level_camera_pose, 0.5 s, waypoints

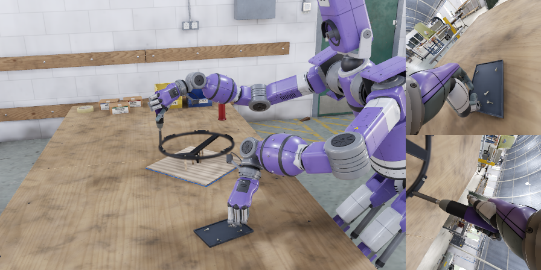R -233 386 1496, -92 34 18, -18 3 -98, 0, tips 66 96 79, 21 40 86, 5 32 75, -11 25 58. L 79 625 1015, 0 100 0, 44 0 90, 4, tips 18 -33 106, 18 -60 108, 6 -44 74, -10 -41 66. Base. Camera 646, -1 32 95, 100 4 0
R442596624408534518482503402000t500500500i500500500m500500500r500500500 L520656504500600500544500590004t500500500i500500500m500500500r500500500 B500500500

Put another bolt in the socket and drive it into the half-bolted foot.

R443597624406529518481500402000t498500501i500500493m501503491r500504495 L520656504500600499544500590004t500501500i500499500
